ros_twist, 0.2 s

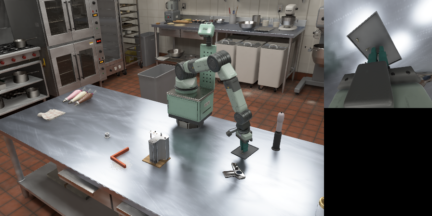R 146 455 21, -12 8 -99, 57 82 0, 10. Camera 1507 891 947, -72 -54 -43, -59 81 -4

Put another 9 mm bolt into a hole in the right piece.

twist: {linear: {x: -0.001, y: -0.001, z: -0.011}, angular: {x: 0.00, y: 0.00, z: 0.00}}
gripper: {position: 0.010}
